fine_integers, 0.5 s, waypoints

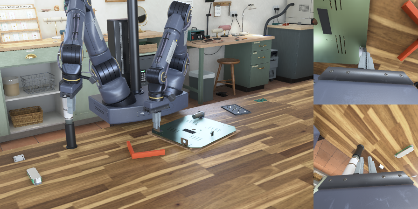R 286 -452 189, -20 -4 -98, 75 -64 -13, 12. L 333 -96 58, -1 -1 -100, 20 -98 1, 1. Base. Camera 1546 -836 614, -81 50 -31, 53 85 -2
28601,-45210,18913,-27875,-13003,3021,1237,33340,-9640,5829,31194,3142,-153,123,0,0,0

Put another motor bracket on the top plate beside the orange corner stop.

27881,-50491,19332,-29990,-7750,1772,1238,33369,-9570,5115,31195,3206,-177,0,14,-24,0
